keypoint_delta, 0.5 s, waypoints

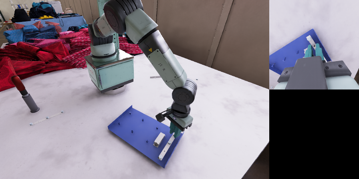R 162 495 365, 0 100 0, 53 0 -85, 14. Camera 553, -2 58 82, 100 3 0

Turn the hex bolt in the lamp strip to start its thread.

R498505499508499488493499511
